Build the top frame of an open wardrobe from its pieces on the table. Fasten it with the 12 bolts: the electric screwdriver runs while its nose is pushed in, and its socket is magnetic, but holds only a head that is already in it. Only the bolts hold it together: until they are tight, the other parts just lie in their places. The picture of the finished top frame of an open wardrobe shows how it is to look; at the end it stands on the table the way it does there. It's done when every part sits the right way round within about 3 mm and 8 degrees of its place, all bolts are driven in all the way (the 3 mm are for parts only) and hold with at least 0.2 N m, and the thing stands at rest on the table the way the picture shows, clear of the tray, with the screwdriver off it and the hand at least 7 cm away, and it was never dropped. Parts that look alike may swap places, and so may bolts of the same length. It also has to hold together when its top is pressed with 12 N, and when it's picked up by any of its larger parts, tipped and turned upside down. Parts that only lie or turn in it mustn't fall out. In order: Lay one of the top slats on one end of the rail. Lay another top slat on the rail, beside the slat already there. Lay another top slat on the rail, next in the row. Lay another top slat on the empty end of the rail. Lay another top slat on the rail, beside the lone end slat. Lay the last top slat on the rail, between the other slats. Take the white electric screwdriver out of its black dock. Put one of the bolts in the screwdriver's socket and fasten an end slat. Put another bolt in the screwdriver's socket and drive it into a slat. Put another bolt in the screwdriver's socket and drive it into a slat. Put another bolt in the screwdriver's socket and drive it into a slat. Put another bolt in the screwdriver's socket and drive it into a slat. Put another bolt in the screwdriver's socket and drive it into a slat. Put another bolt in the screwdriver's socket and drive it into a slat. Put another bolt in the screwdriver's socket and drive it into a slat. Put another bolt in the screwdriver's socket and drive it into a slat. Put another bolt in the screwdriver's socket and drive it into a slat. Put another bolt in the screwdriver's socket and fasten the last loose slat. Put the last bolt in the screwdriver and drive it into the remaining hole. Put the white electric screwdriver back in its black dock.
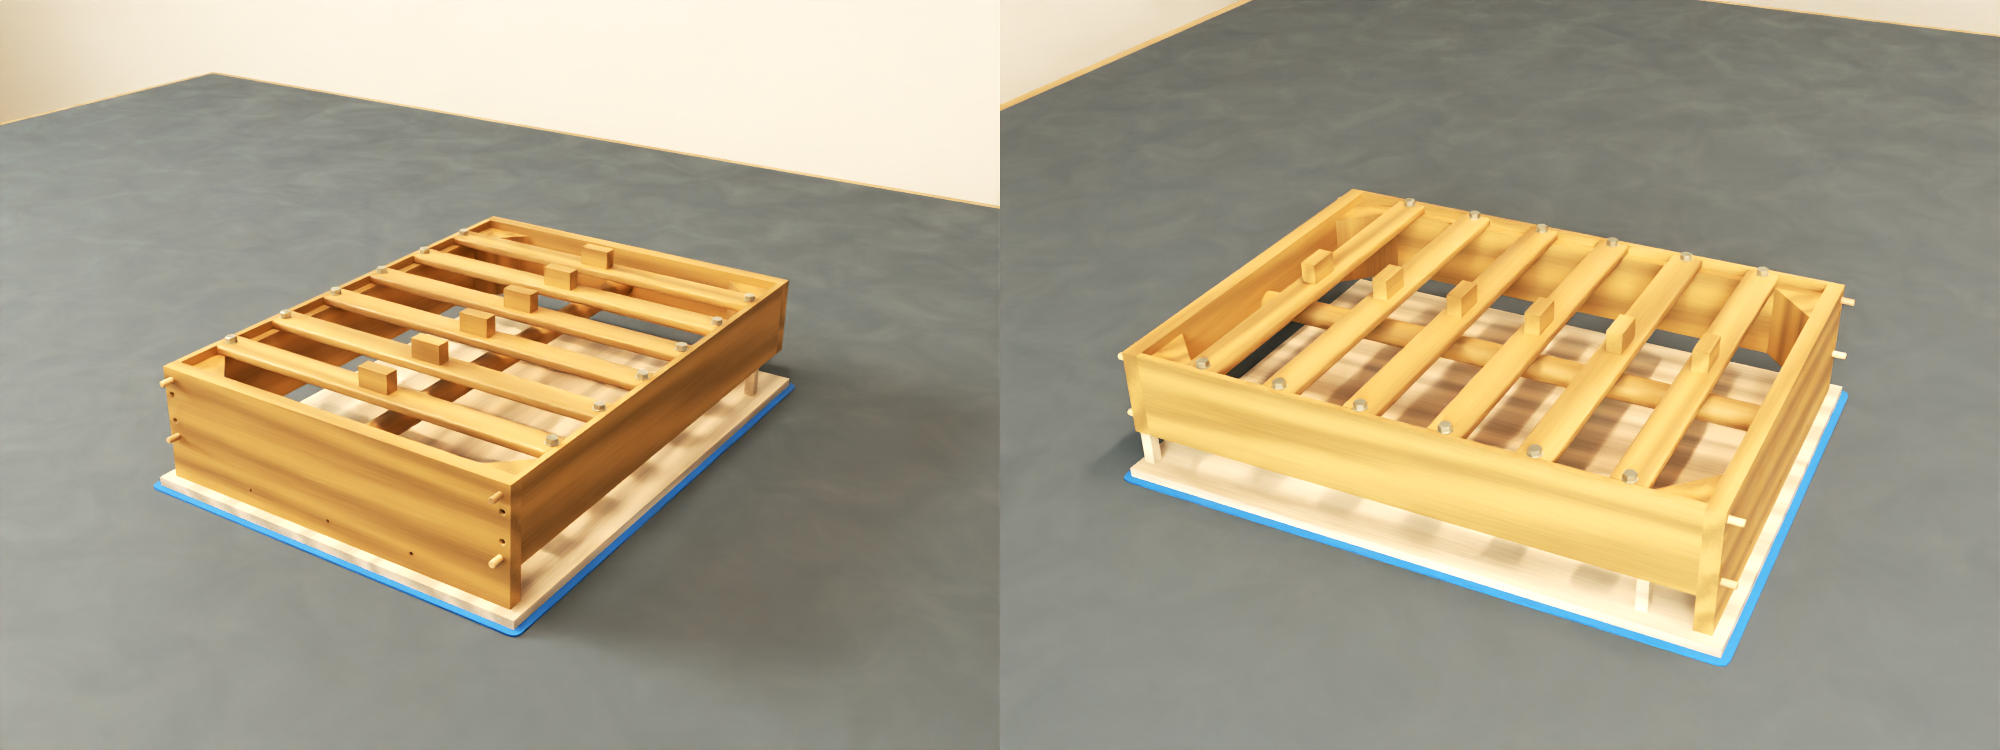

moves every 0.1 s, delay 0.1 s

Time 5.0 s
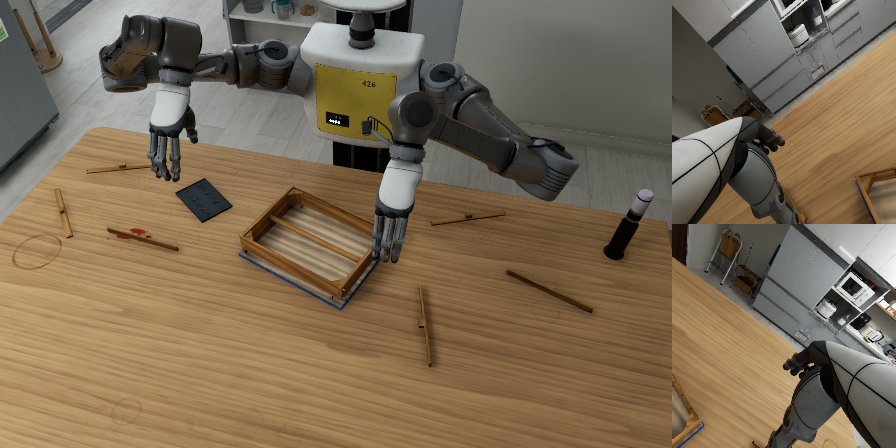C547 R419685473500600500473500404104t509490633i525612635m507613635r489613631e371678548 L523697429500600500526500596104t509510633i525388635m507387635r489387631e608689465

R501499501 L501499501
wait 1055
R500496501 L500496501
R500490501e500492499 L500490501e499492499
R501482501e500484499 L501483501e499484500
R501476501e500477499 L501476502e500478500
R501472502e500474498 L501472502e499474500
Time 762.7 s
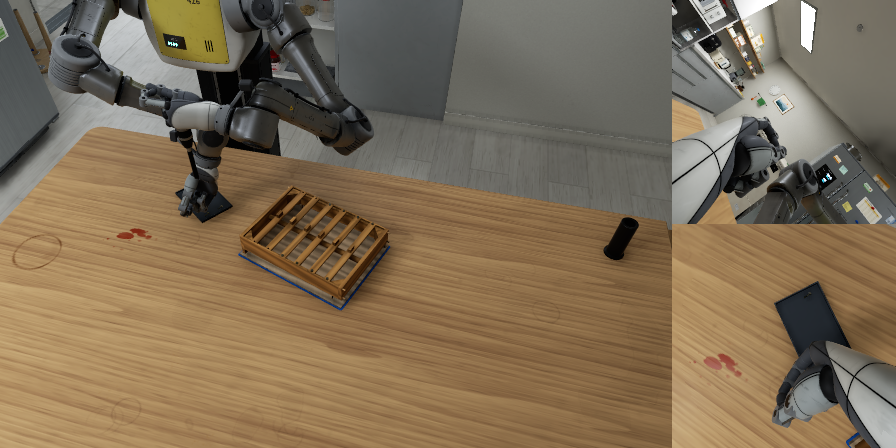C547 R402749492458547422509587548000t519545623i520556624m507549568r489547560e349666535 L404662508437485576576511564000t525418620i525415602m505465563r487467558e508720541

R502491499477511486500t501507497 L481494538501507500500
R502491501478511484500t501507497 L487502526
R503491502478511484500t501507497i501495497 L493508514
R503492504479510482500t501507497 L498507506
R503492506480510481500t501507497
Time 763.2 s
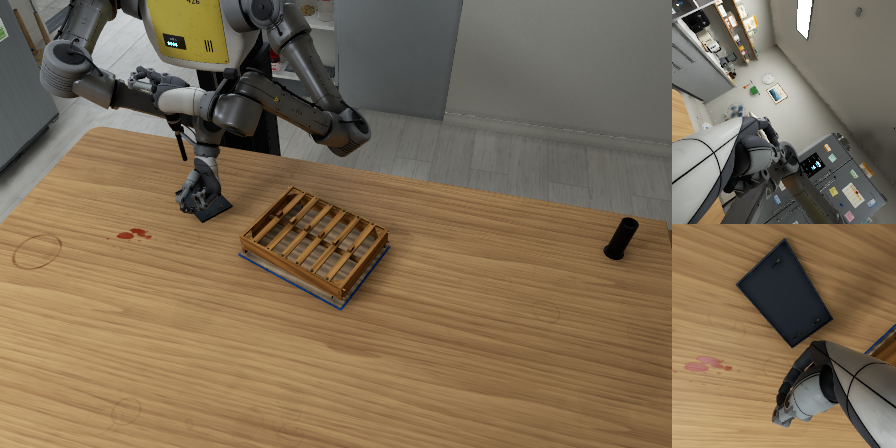C547 R404743491451528418539592507000t519545623i520556624m507549568r489547560e343669535 L398663522443483581580511558000t525418620i525415602m505465563r487467558e506722541

R503492508481509480500 L499500502
R504492510481508479500 L499499502499501499500
R503492511481508478500
R502492512482507478500
R502491514483506478500 L499499501
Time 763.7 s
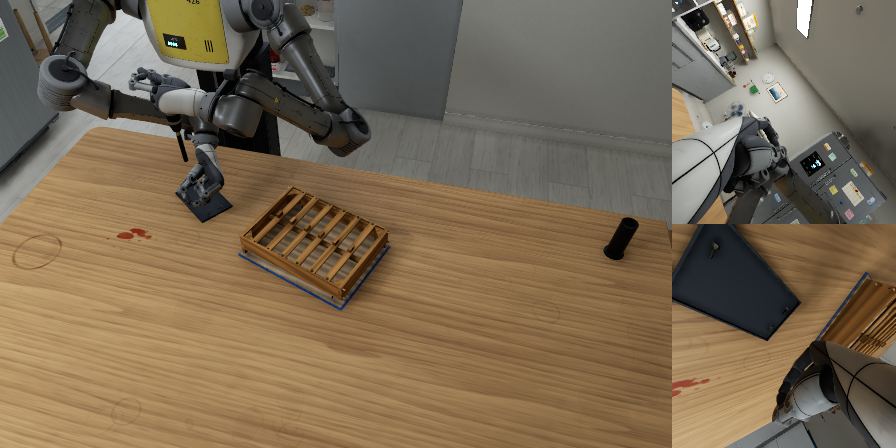C547 R406739495447521418569567472000t519545623i520556624m507549568r489547560e336679536 L398663522444484581581510558000t525418620i525415602m505465563r487467558e506722541

R502491515483506477500e491524507
R501491517484505476500
R500491518484504476500
R499490518485503475500
R499487516485503476500e493520508
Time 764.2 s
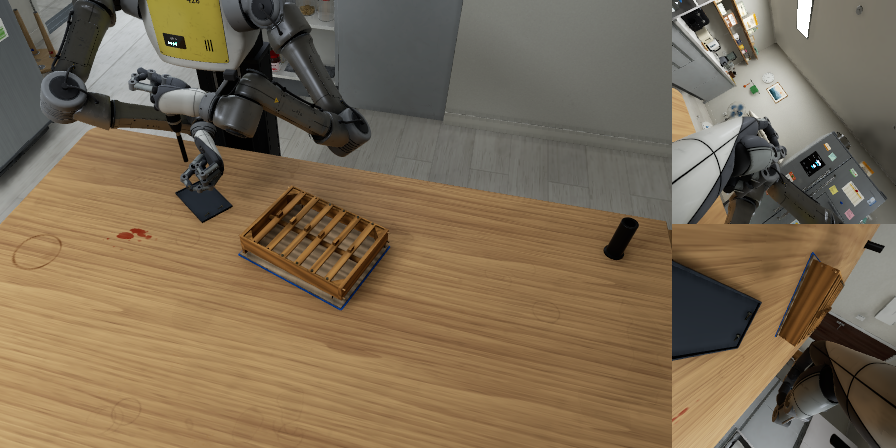C547 R407735503449521417585522453000t519545623i520556624m507549568r489547560e331692540 L398663522444484581581510558000t525418620i525415602m505465563r487467558e506722541

R499483513489502483500
R500480510493502491500
R499478505497501497500
R499480502
R499487501
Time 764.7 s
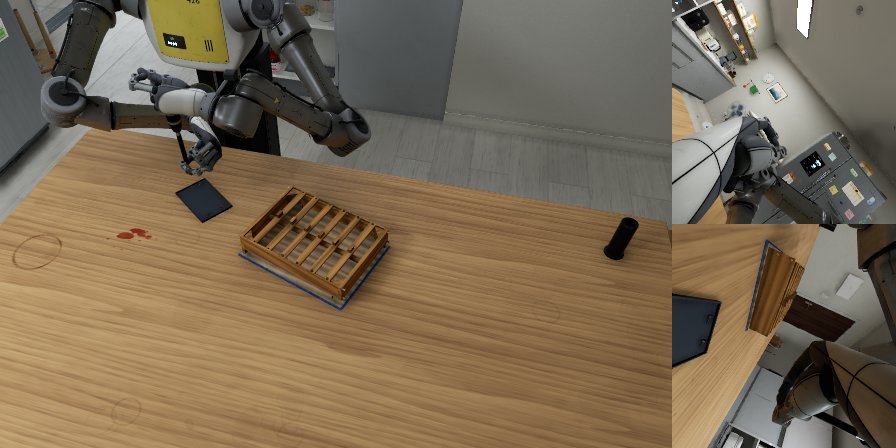C547 R407725508451522415586497450000t519545623i520556624m507549568r489547560e328697542 L398663522444484581581510558000t525418620i525415602m505465563r487467558e506722541

hold
hold
hold
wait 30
R500498501500502500500
R500496501500506499500
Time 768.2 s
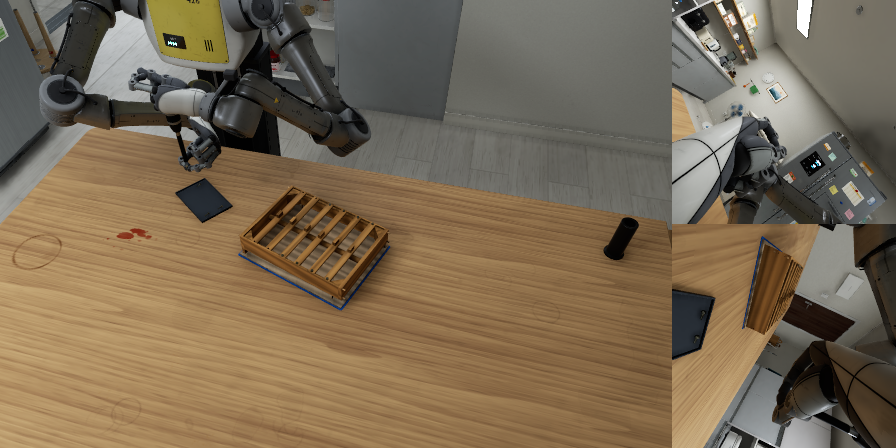C547 R407723508451521415586497449000t519545623i520556624m507549568r489547560e328695542 L398663522444484581581510558000t525418620i525415602m505465563r487467558e506722541

R501494502500509499500e514504499
R502493502500510499500
R502493501501508499500
R501495501
R499496501
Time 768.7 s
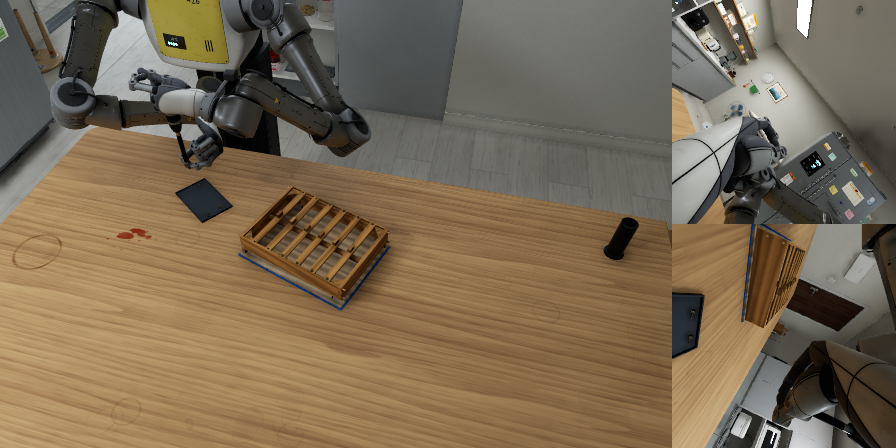C547 R407721508441523423579496438000t519545623i520556624m507549568r489547560e335698542 L398663522444484581581510558000t525418620i525415602m505465563r487467558e506722541

R499497502
R499497501
R500496501
R500496501
R500497501
